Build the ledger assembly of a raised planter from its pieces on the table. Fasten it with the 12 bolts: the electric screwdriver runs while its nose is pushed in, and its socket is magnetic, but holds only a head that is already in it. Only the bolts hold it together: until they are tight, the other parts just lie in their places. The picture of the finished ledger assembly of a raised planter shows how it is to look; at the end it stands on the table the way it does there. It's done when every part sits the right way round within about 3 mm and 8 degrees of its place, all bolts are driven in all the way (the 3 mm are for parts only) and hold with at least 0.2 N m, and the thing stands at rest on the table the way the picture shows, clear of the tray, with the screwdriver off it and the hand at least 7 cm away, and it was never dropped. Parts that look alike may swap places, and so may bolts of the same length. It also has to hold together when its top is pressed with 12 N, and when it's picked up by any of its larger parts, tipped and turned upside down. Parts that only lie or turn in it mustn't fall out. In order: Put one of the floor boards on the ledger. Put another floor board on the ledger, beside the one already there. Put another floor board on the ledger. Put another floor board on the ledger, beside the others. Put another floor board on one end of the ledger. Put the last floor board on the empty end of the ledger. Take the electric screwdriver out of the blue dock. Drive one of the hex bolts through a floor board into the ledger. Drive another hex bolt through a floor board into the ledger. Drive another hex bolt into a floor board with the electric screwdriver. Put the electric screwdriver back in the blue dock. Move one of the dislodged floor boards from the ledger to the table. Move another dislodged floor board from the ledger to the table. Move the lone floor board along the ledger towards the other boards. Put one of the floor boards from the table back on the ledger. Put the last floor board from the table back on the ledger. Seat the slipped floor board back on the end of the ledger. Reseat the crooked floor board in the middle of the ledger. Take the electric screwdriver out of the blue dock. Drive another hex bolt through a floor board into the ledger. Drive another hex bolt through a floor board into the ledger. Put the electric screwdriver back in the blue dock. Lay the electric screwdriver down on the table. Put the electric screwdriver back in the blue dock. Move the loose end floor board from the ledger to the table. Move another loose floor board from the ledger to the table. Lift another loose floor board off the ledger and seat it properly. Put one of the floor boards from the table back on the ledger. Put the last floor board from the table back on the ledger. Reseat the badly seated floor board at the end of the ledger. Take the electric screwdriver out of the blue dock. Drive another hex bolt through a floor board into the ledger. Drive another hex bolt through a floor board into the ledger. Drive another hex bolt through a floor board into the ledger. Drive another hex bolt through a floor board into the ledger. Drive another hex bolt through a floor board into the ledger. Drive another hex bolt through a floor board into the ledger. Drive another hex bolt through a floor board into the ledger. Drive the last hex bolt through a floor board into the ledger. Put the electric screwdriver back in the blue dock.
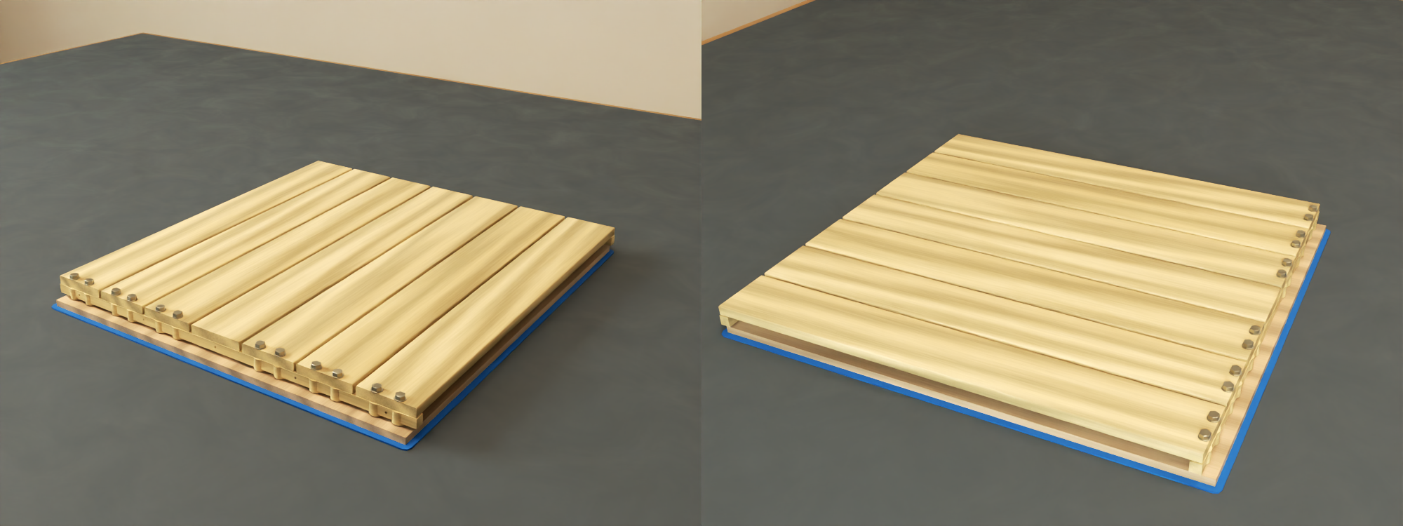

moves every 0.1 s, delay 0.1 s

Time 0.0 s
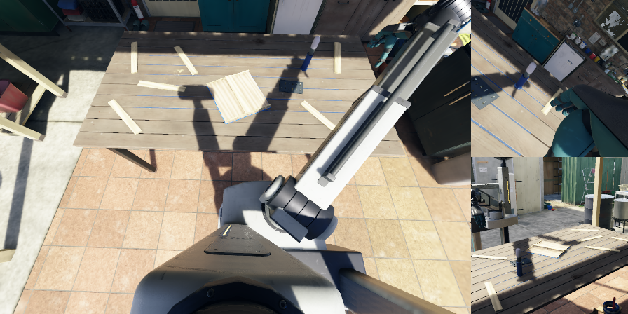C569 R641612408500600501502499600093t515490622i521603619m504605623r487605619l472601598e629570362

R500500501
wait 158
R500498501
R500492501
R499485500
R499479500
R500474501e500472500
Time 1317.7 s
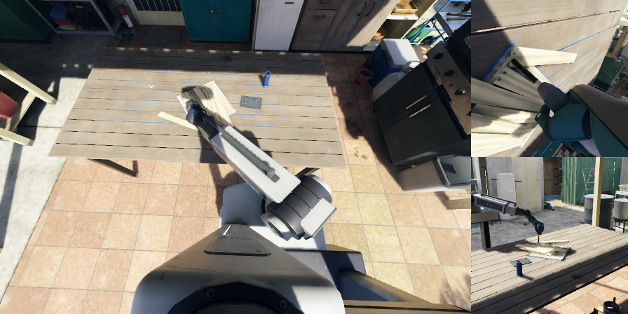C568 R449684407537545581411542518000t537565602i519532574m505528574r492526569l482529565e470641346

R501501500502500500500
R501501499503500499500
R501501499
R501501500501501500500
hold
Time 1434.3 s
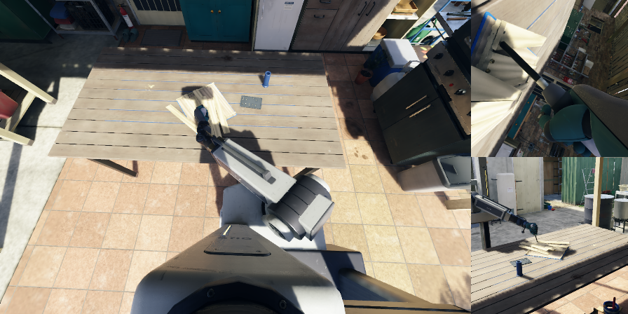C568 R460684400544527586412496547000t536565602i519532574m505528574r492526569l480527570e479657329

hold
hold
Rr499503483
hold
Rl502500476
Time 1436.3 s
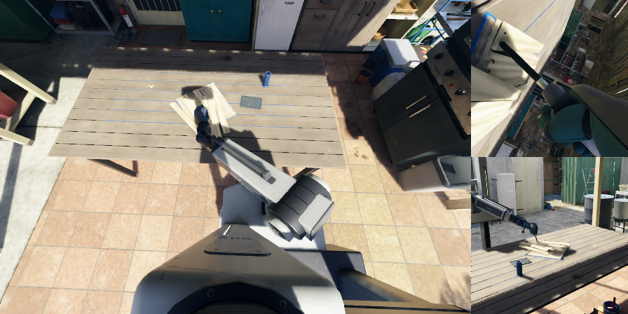C568 R460684400544527586412496547000t535565602i519532574m505528574r492526569l480527570e479657329

hold
hold
Rt499503497
hold
hold
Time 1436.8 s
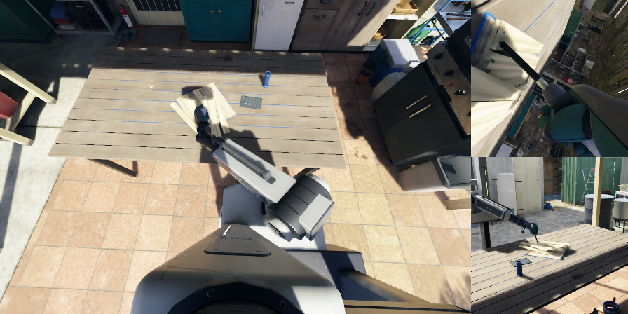C568 R460684400544527585412496547000t535565602i519532574m505528574r492526569l480527570e479657329

hold
hold
Rt499503499l502500476
hold
hold
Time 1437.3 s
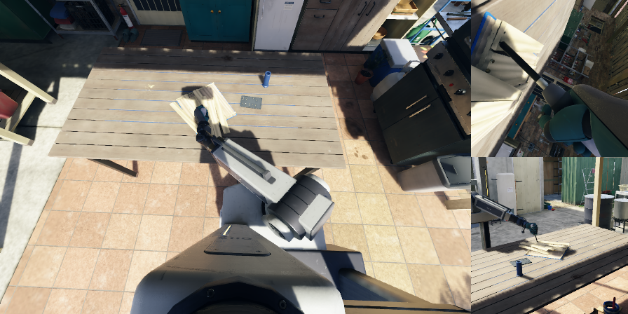C568 R460684400544527586412496547000t535565601i519532574m505528574r492526569l480527570e479657329

hold
Rr499503483
hold
hold
Rl503501476
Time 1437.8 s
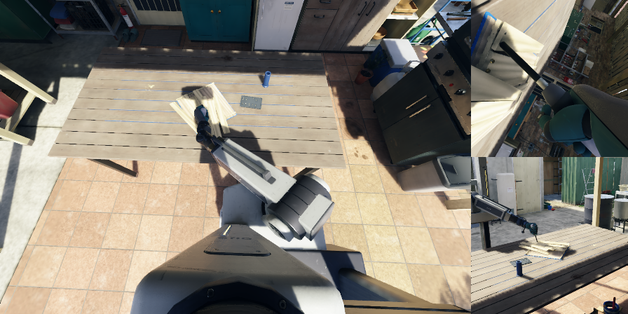C568 R460684400544527586412496547000t536565602i519532574m505528574r491526569l480527570e479657329

hold
hold
R501499501
R501498501r500503483
hold
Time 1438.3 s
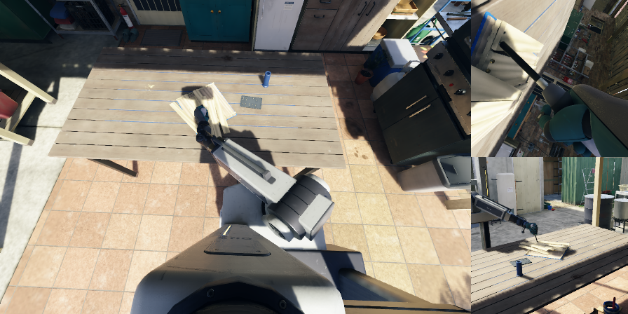C568 R460684400544527586412496547000t536565602i519532574m505528574r491526569l480527570e479656329

hold
hold
Rt498503499
hold
hold
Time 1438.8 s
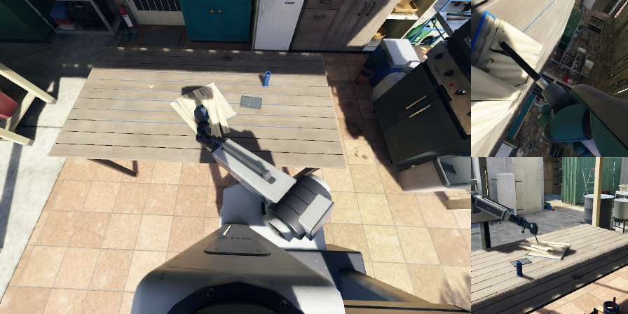C568 R460684400544527586412496547000t535565602i519532574m505528574r492526569l480527570e479656329

Rl502500476
Rt499504498
hold
hold
hold
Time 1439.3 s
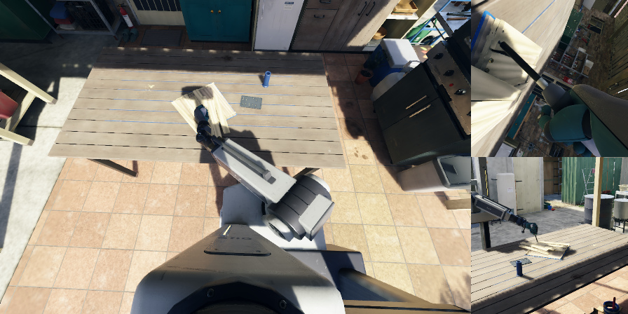C568 R460684400544527586412496547000t535565602i519532574m505528574r492526569l480527570e479656329

hold
Rt499504497l503501476
hold
R501499501
R501497501
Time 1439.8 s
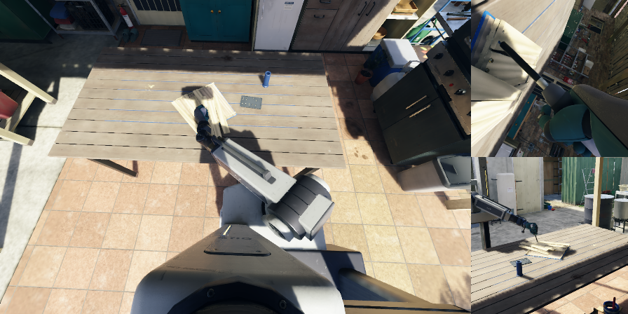C568 R460684400544527586412496547000t536565602i519532574m505528574r492526569l480527570e479656329

R501496501
hold
hold
hold
hold
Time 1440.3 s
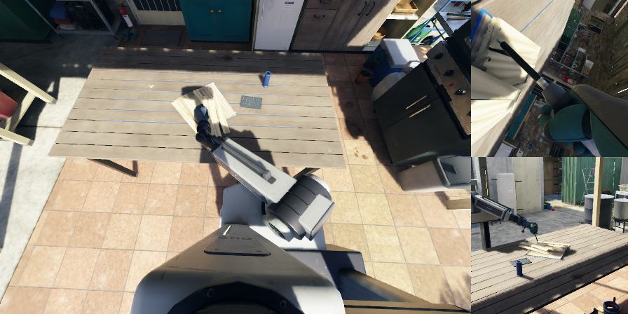C568 R460682400544527586412496547000t536566602i519532574m505528574r492526569l480527570e479656329

hold
hold
hold
Rt498503499r499503483l502500476
hold
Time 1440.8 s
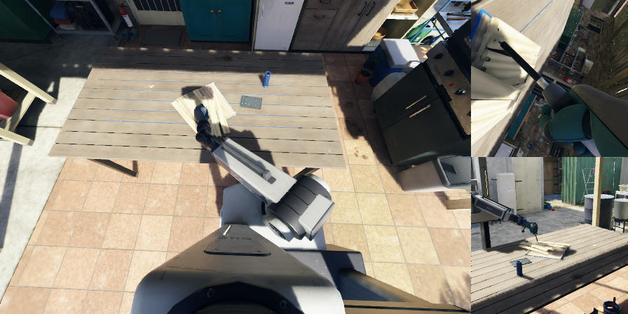C568 R460682400544527585412495547000t536566601i519532574m505528574r492526569l480527570e479655330

hold
hold
R501498501
R501496501
R501496501r500503483l503501476
